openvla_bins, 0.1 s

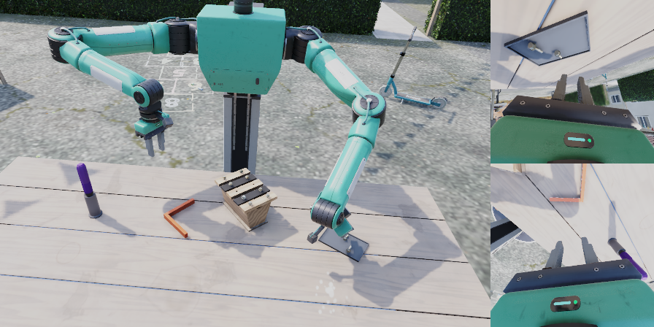R -302 -47 1144, -4 81 59, -56 47 -68, 37. L 329 197 1136, 46 26 85, -48 -73 48, 22. Base. Camera 1659, 4 -81 -59

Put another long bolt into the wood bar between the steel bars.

128 128 128 128 128 128 86 131 133 129 122 121 109 50 128 128 128
